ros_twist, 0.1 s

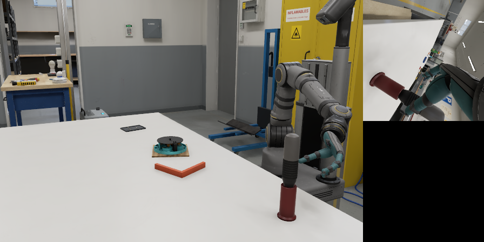R 321 441 133, 90 -8 -42, 9 100 0, 79, tips 13 -7 104, 18 82 106, 3 86 105. Base. Camera 954 1036 448, -39 -89 -23, -91 40 -1

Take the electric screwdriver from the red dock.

twist: {linear: {x: 0.102, y: -0.014, z: 0.002}, angular: {x: 0.00, y: 0.00, z: 0.00}}
gripper: {position: 0.079}
thumb: {thumb_x: 0.000, thumb_y: 0.000, thumb_z: 0.000}
index: {index_x: 0.000, index_y: 0.000, index_z: 0.000}
middle: {middle_x: 0.000, middle_y: 0.000, middle_z: 0.000}
cmd_vel: {linear: {x: 0.000, y: 0.000}, angular: {z: 0.00}}
